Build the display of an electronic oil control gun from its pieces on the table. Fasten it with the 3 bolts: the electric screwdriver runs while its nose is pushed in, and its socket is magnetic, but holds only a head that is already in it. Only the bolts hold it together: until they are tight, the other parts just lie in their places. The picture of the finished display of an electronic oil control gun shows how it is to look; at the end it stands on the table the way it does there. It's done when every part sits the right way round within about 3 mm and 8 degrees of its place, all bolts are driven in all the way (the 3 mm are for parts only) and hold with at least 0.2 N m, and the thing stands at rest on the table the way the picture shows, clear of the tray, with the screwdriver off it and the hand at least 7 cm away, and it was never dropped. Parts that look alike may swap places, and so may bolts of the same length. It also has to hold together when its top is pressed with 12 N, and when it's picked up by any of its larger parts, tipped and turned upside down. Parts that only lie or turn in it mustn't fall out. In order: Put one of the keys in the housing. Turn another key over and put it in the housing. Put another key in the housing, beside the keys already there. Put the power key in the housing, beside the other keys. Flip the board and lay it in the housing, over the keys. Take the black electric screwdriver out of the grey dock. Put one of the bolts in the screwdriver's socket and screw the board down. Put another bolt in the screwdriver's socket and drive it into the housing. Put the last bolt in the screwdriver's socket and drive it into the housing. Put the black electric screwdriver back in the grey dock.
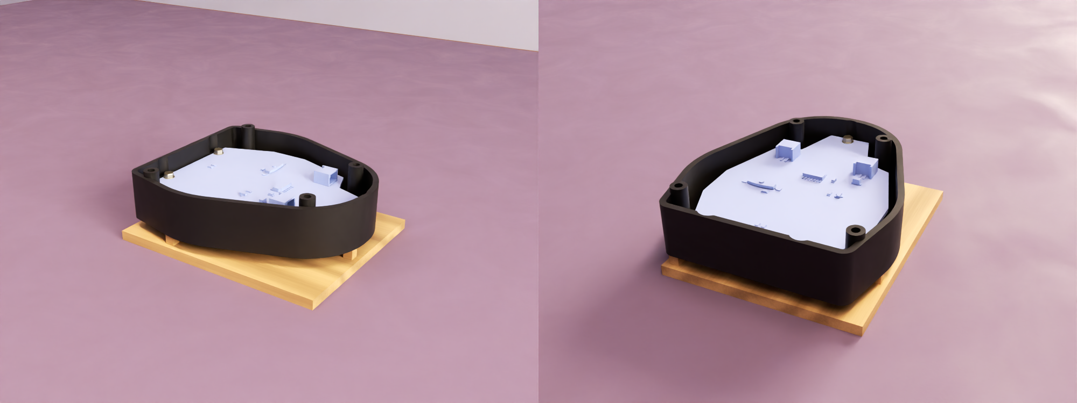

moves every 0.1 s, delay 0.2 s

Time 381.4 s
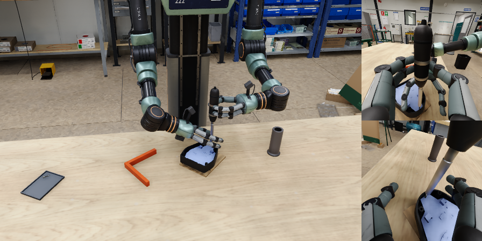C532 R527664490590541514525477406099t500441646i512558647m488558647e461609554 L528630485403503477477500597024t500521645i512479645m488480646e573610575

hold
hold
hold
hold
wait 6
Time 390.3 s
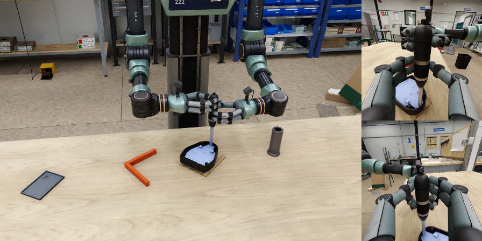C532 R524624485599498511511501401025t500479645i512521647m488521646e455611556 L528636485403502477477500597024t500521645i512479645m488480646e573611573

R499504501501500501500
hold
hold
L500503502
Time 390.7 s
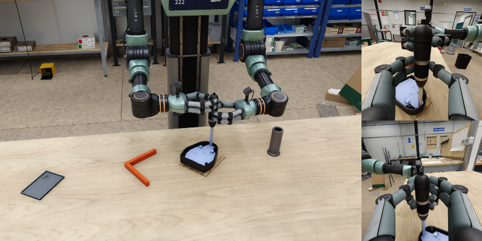C532 R524624485599498511511502401025t500479645i512521647m488521646e455611555 L527636485403502477477500597024t500521645i512479645m488480646e573611573

R500504501
hold
hold
R499504501 L500503502
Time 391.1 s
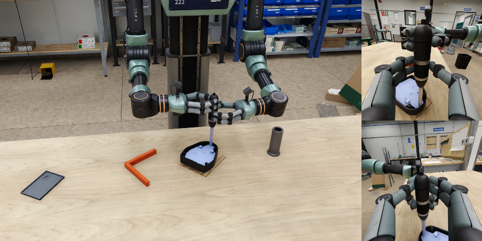C532 R524624485599498511511502401025t500479645i512521647m488521646e455611556 L527636485403502477477500597024t500521645i512479645m488480646e573611573

hold
Rt500529486
R500504501
hold
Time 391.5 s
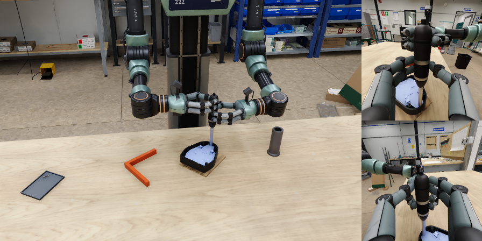C532 R524624485599498511511502401025t500479645i512521647m488521646e455611556 L527636485403502477477500597024t500521645i512479645m488480646e573611573

L500503502
R499504501 L500503502
hold
hold
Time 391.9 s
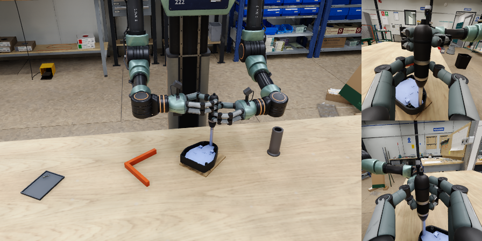C532 R524625485599498511511502401025t500479645i512521647m488521646e455611556 L528636485403502477477500597024t500521645i512479645m488480646e573611573

R500504501
L500503502
R499504501
R499504501
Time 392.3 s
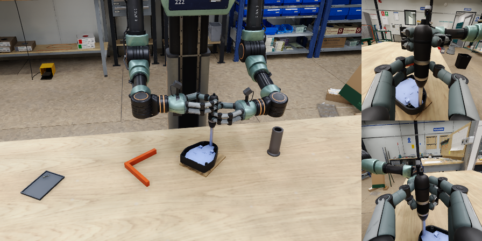C532 R524625485599498511511502401025t500479645i512521647m488521646e455611556 L527636485403502477477500597024t500521645i512479645m488480646e573611573

L500503502
hold
R500504501
hold
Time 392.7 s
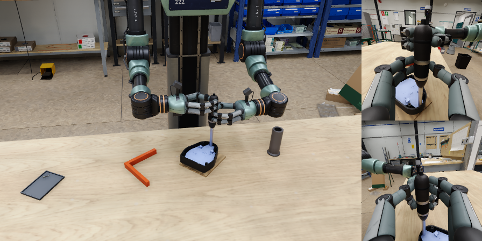C532 R524625485599498511511502401025t500479645i512521647m488521646e455611556 L527637485403502477477500597024t500521645i512479645m488480646e573611573

Rm500477490 Li500520493m500523491
hold
hold
hold
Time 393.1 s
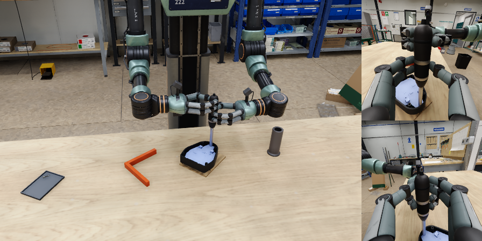C532 R524625485599498511511502401024t500480645i512521647m488521646e455611555 L528637485403502477477500597024t500521645i512480645m488480646e573611573

hold
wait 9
R499502501 L500501502
R500500501 L500499502
R499498500 L500497502
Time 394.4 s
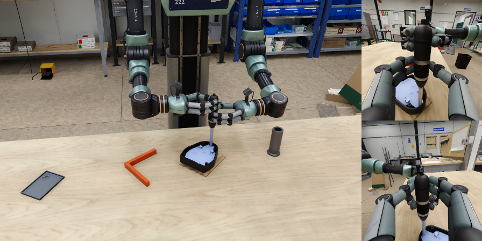C532 R524625485599498511511502401024t500480645i512521647m488521646e455611556 L528637485403502477477500597024t500521645i512479645m488480646e573611573

R499497500 L501496502
R499498501
Rt500523490i500481493m500481493 Li500521492
Rt500509497i500492498m500492498 L501499502
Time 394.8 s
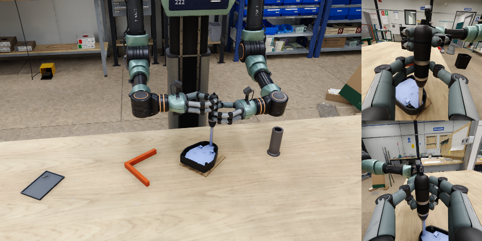C532 R524624484599499511511502401025t500479645i512521647m488521646e455611556 L528635485403503477477500597024t500521645i512479645m488480646e573611574

Rt500499500i500501500m500501500
Rt500498500i500502500m500502500
Rt500498500i500503500m500503500
Rt500497500i500504500m500504500
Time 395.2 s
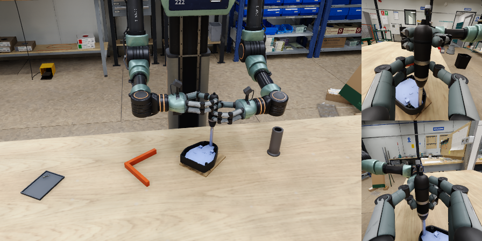C532 R524624485599499511511502401028t500477646i512522647m488522647e455611556 L528635485403503477477500597024t500521645i512479645m488480646e573611574

Rt500489500i500510500m500511500
Rt500489500i500510500
hold
Rt500497500
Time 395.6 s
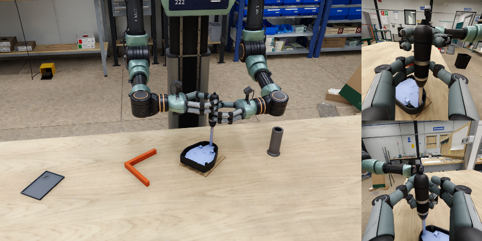C532 R524624485599499511511502401042t500470646i512529647m488529647e455611556 L528635485403503477477500597024t500521645i512479645m488480646e573611574

R499499501
R492500500
R483500500
R473500499 L499499501
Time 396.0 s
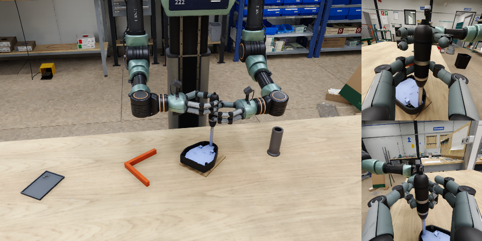C532 R523624484599499511511502401052t500465646i512534647m488534647e455611556 L528635485403503477477500597024t500521645i512479645m488480646e573611574

R466500497
R458500496
R453499495
R451499496
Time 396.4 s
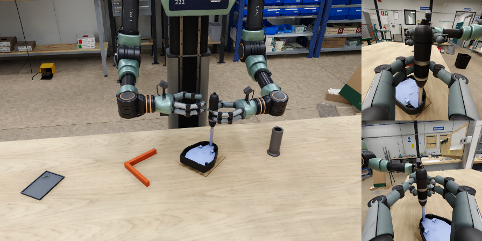C532 R511624483599499511511502401052t500465646i512534647m488534647e446611555 L528635485403503477477500597024t500521645i512479645m488480646e573611574

R455497497
R465498498
R476498499
R488499500
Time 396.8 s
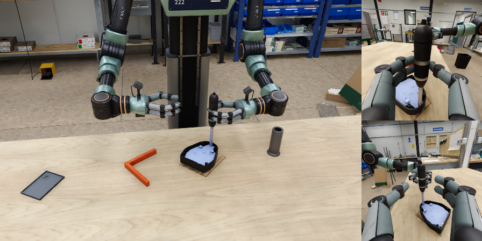C532 R491624481599499511511502401052t500465646i512534647m488534647e430607553 L527635485403503477477500597024t500521645i512479645m488480646e573611574

hold
hold
hold
hold
hold
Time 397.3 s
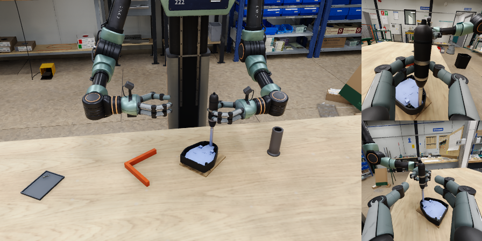C532 R486624481599499511511502401052t500465646i512534647m488534647e426605552 L528635485403503477477500597024t500521645i512479645m488480646e573611574

L500499498502500500500
L499500494506500499500
L499500491508500499500
L500500490510500499500
L500500489511500499500
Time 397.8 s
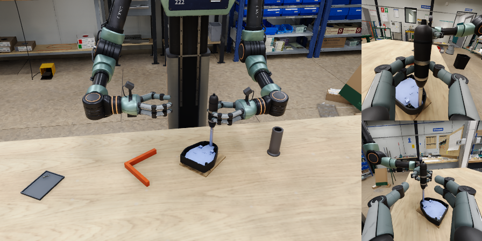C532 R486624481599499511511502401052t500465646i512534647m488534647e426605552 L527636483403505477477494597024t500521645i512479645m488480646e573611573

L499500489511500499500
L499500489510500499500
L499501489510500499500
L499502489510500498500
